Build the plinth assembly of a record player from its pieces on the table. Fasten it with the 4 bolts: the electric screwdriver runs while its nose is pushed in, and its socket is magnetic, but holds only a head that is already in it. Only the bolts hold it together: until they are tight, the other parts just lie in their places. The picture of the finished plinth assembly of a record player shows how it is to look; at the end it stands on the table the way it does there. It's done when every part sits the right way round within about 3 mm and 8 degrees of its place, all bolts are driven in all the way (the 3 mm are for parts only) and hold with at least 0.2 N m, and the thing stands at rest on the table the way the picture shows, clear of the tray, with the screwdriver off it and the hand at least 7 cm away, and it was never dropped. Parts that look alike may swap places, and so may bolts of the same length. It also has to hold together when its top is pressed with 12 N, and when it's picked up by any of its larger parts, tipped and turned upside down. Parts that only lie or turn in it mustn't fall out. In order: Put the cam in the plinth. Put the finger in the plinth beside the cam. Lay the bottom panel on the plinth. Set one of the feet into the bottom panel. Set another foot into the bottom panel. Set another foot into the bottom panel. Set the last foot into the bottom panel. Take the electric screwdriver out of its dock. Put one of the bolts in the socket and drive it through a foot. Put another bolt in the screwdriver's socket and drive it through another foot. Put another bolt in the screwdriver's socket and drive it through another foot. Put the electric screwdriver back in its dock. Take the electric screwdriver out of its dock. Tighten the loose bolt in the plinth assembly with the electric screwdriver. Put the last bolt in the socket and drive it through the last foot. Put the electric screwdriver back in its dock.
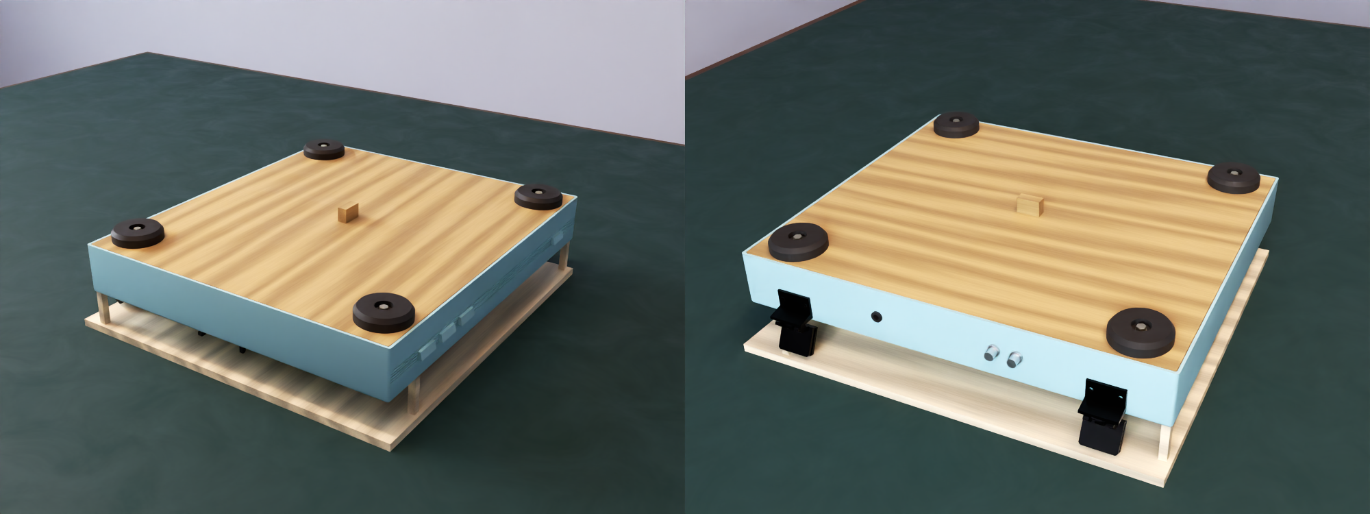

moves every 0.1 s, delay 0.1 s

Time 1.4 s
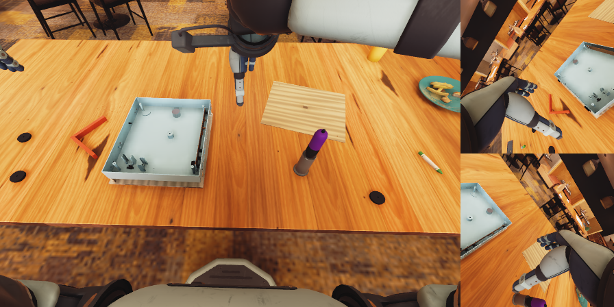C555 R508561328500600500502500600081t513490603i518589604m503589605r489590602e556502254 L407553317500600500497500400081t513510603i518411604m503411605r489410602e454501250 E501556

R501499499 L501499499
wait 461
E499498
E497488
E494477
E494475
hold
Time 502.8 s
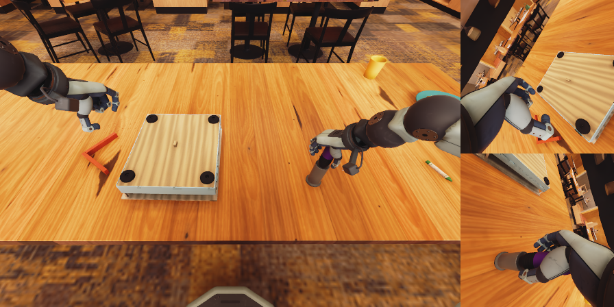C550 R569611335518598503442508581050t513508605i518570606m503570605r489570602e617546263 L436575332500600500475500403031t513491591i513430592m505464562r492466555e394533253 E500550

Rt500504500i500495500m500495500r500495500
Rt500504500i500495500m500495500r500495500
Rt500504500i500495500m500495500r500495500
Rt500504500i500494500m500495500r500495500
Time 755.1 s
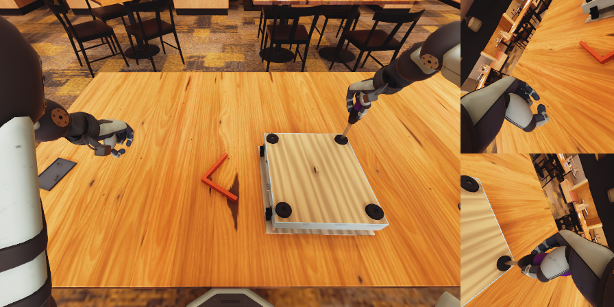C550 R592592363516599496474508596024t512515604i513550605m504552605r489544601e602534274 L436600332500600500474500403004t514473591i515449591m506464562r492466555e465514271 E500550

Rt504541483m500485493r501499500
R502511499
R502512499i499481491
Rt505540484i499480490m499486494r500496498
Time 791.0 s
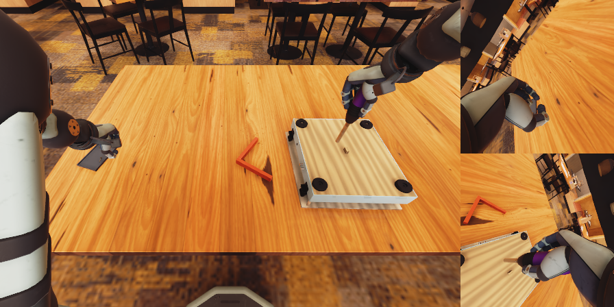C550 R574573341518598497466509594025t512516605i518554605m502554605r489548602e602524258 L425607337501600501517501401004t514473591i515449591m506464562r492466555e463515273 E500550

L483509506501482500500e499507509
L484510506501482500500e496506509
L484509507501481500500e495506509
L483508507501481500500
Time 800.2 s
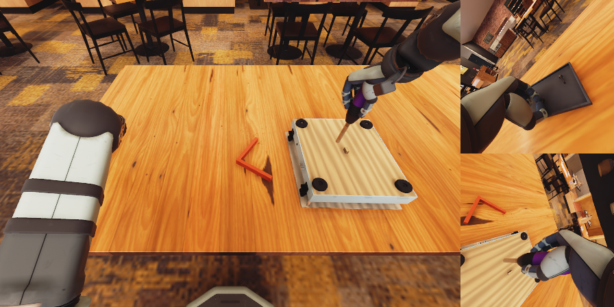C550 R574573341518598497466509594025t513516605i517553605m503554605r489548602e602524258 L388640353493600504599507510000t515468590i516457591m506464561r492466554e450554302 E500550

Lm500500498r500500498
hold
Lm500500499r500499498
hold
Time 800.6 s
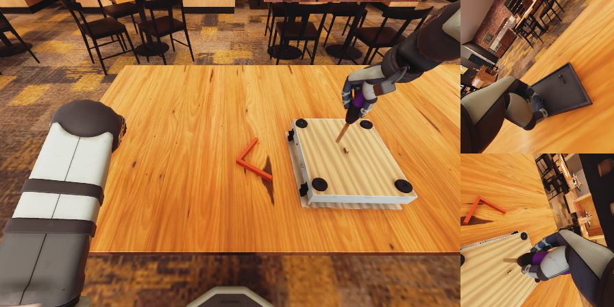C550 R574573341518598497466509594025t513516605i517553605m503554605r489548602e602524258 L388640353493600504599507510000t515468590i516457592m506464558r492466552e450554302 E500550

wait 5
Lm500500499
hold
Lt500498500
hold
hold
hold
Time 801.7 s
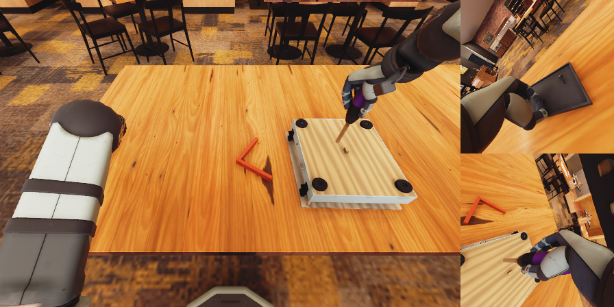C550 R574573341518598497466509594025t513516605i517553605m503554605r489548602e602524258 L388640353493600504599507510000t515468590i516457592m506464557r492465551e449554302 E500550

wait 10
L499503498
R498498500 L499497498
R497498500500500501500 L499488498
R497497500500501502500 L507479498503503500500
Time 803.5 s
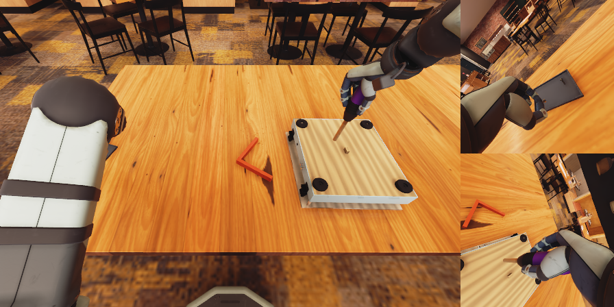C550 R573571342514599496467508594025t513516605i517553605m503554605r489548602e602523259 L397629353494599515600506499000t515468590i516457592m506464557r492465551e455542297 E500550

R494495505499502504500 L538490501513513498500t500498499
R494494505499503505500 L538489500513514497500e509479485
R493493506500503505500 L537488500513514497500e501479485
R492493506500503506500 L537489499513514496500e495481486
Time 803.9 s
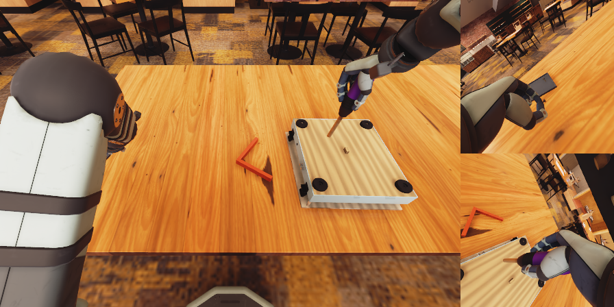C550 R570570344507600494470508595025t513516605i517553605m503554605r489548602e600523261 L414625354502594535598505480000t515468590i516457592m506464557r492465551e463532290 E500550

R492493505499503506500 L537490500513514495500
R493493505499503505500 L536490500512514495500
R493492505499503505500 L537489501512514494500
R493492505499503506500 L537489501512514493500
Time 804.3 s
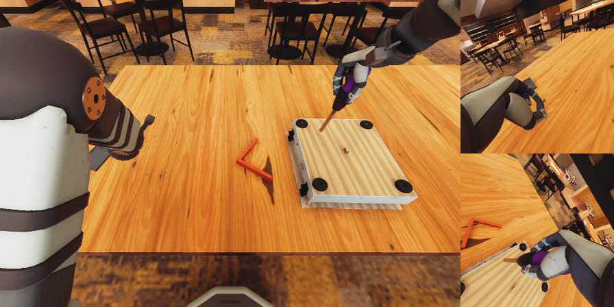C550 R567567347499600493474507596025t513516605i517553605m503554605r489548602e599523263 L430620355516585549592504462000t515468590i516457592m506464557r492465551e463525284 E500550

R492492505499503506500 L536489500512513493500e488492494
R492493506499503506500 L535490500511513493500
R492493506499503506500 L534490501511514492500
R493493505499503506500 L534491501510514491500
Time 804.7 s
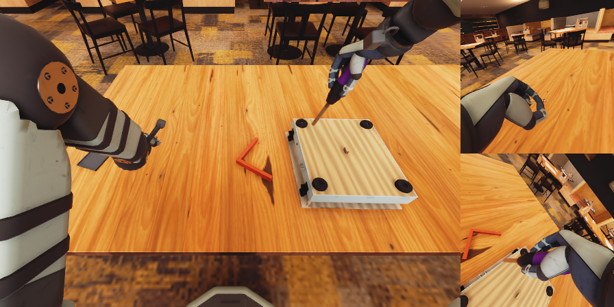C550 R564565350490599491477507597025t513516605i517553605m503554605r489548602e597523266 L447615356535574558583503445000t515468590i516457592m506464557r492465551e460521281 E500550

R493493505499503505500 L535490501510514491500
R493492505500503505500 L535490501510514491500
R492492505500503506500 L536490501509514490500
R492492505499503506500 L536490502508514489500
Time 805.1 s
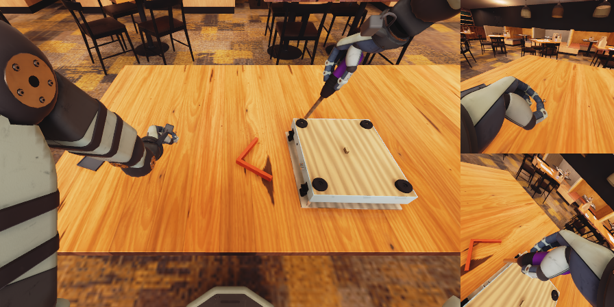C550 R561562353481598491481506598025t513516605i517553605m503554605r489548602e595524268 L462611357556559558571503430000t515468590i516457592m506464557r492465551e456520281 E500550

R492493505499503506500 L536490502508514489500
R492493506499503506500 L536491502508514489500
R493493506499503506500 L537490501508514489500
R493493506499503505500 L537490501507514488500t500497499
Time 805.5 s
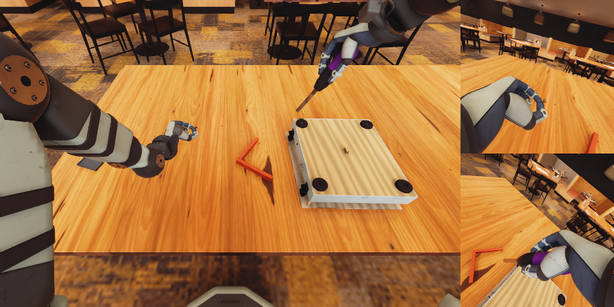C550 R558559356472595490485506599025t512516605i517553605m503554605r489548602e594524270 L479606358575543551556501417000t515468590i516457592m506464557r492465551e451523284 E500550

R492493505499503505500 L537491502506515488500
R492493505499503506500 L536490502505515487500
R493493505499503506500 L536490502505514487500e502523517
R495494505499503505500 L537489502504514487500
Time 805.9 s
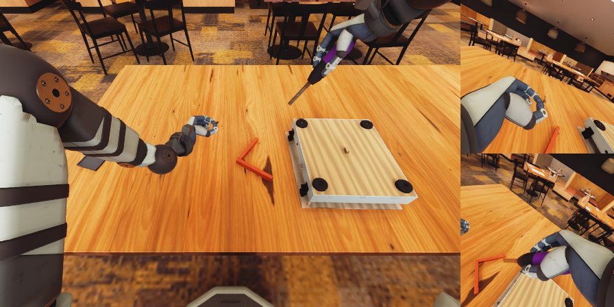C550 R555557358464593490489507599025t512516605i517553605m503554605r489548602e592525273 L495601359590524537538500407000t515467590i516457592m506464557r492465551e449530290 E500550

R495494504500503504500 L538490502503514487500
R494495503500502503500 L538489502503514486500
R494495502499502503500 L537490502503514486500
R496496502499502503500 L535491502502513487500
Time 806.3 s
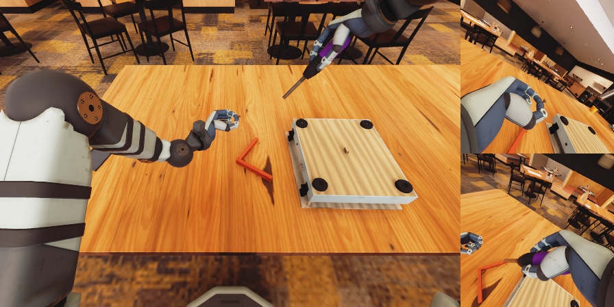C550 R552555361458590490492507599025t512516605i517553605m503554605r489548602e590525275 L512596360598505518518500402000t515467590i516457592m506464557r492465551e450540296 E500550

R497497501500501502500 L533491502501512489500
R498497500500501502500 L526492501501510491500
R498497499 L516494499501507493500
L507497499
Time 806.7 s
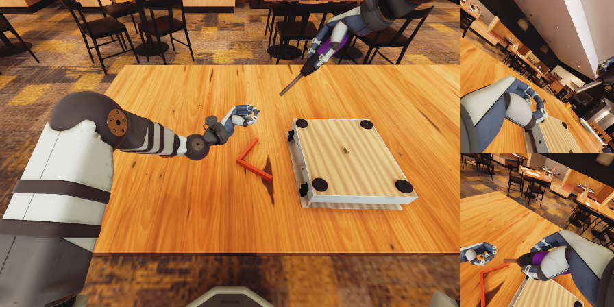C550 R551554362455589490494508600025t512516605i517553605m503554605r489548602e589526275 L524593360599490502502500400000t515467590i516457592m506464557r492465551e453550300 E500550

Rt501521495 L502498499500501499500
hold
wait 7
Lt500497498
hold
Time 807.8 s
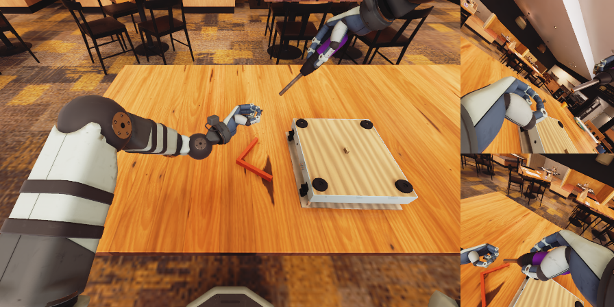C550 R551554362455589490494508600025t512516605i517553605m503554605r489548602e589526276 L526592360599488500500500400000t515467590i516457592m506464557r492465551e454552301 E500550

hold
hold
hold
hold
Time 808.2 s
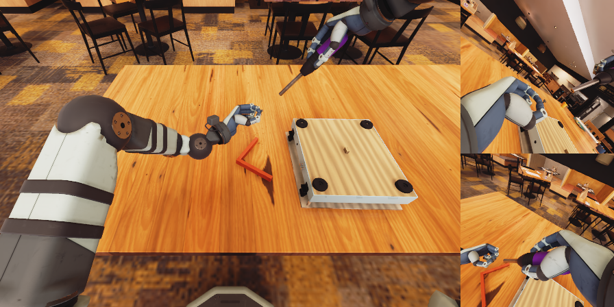C550 R551554362455589490494508600025t512516605i517553605m503554605r489548602e589526276 L526592360599488500500500400000t515467590i516457592m506464557r492465551e454552301 E500550

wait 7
Rt502521495
hold
hold
Rt501521495
hold
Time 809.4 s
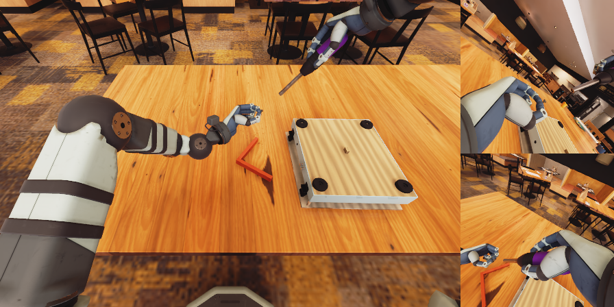C550 R551554362455589490494508600025t513516605i517553605m503554605r489548602e589526276 L526592360599488500500500400000t514467590i516457592m506464557r492465551e454552301 E500550

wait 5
Lt501497498
hold
hold
hold
Rt500521495
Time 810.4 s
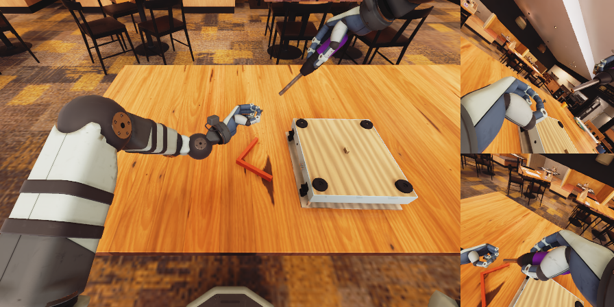C550 R551554362455589490494508600025t513516605i517553605m503554605r489548602e589526276 L526592360599488500500500400000t515467590i516457592m506464557r492465551e454552301 E500550

hold
hold
hold
hold
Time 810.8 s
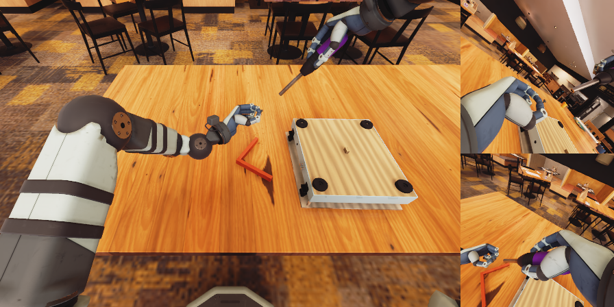C550 R551554362455589490494508600025t513516605i517553605m503554605r489548602e589526276 L526592360599488500500500400000t515467590i516457592m506464557r492465551e454552301 E500550

hold
hold
hold
hold
hold
hold
hold
hold
hold
hold
hold
hold
hold
Rt501521495
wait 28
Li500502499
hold
hold
hold
hold
hold
hold
hold
hold
hold
hold
hold
hold
hold
hold
hold
hold
hold
hold
hold
hold
hold
hold
hold
hold
R497500499501498500500
R495504500501496501500 L499500499501502499500
R492510502501493501500 L500500500502504498500
R489515505502490502500 L500500501502505498500
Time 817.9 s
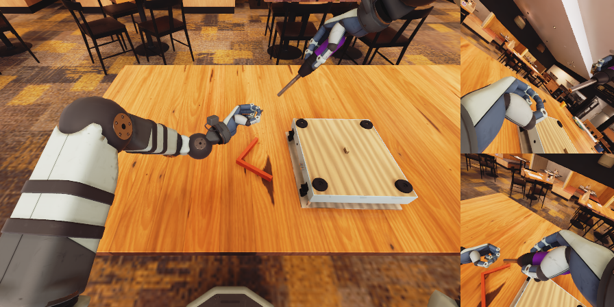C550 R550556362454588489490507599025t513516605i517553605m503554605r489548602e590527276 L526593360599487498498501400000t515467590i516457592m506464557r492465551e454552301 E500550

R488516505503489502500 L499500501502506498500
R489513503502491501500 L499500501503506498500
R490510500501494501500 L499499500503505498500
R490508499 L499498499502504498500
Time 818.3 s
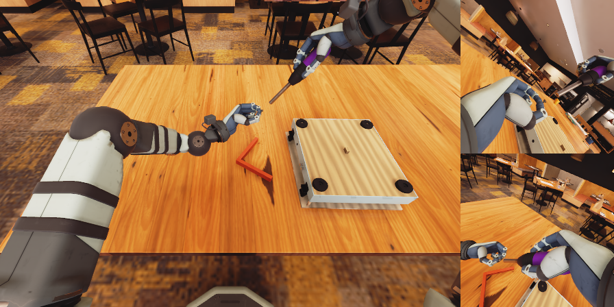C550 R545562364454588485476504597025t513516605i517553605m503554605r489548602e591531279 L526593361598484490490504401000t515467590i516457592m506464557r492465551e453558303 E500550

R493507498
hold
hold
hold
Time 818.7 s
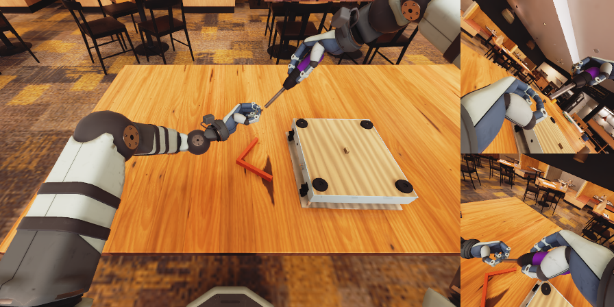C550 R543565364454587485475503597025t513516605i517553605m503554605r489548602e592532280 L526592361598483487488505401000t515467590i516457592m506464557r492465551e453560303 E500550

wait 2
L499499499500501500500
hold
L499499498500500500500
hold
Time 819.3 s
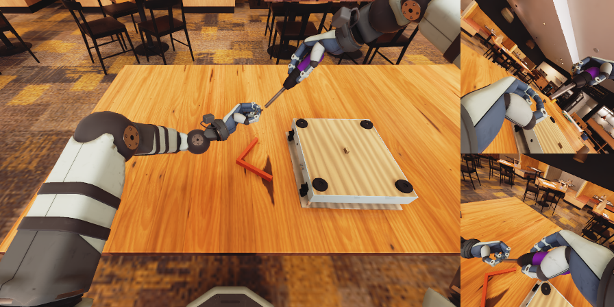C550 R544565364454587485475504597025t513516605i517553605m503554605r489548602e592532280 L526592361598483486487505401000t515467590i516457592m506464557r492465551e453561303 E500550

hold
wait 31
R500498498
R503494499 L499500499500499500500
R506488499 L498500499499498501500
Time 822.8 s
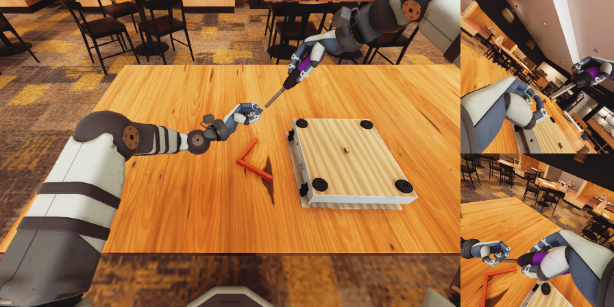C550 R544565364454587485475504597025t513516605i517553605m503554605r489548602e592532280 L526592361598483487487505401000t515467590i516457592m506464557r492465551e453560303 E500550

R509482496500504499500 L499499499499496502500
R512478494499508499500 L499498498498494502500
R511480492498511499500 L500498497498494502500
R508484492498511498500 L500498498498494502500
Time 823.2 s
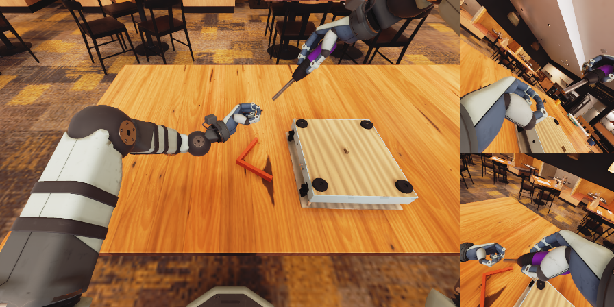C550 R548558363453587487482505598025t513516605i517553605m503554605r489548602e591529278 L526593361599486494494502400000t515467590i516457592m506464557r492465551e454557302 E500550

R504489494498509498500 L499499499498495502500
R502492496499506499500 L499498499499496501500
hold
R500497498
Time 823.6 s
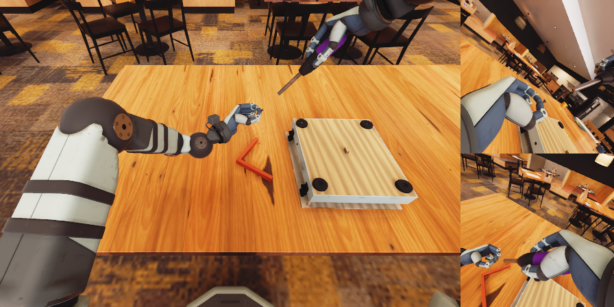C550 R551554362454588491494507600025t513516605i517553605m503554605r489548602e590526275 L526592361599488500500500400000t515467590i516457592m506464557r492465551e454553301 E500550

hold
L499499499
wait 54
Ri500490497
hold
hold
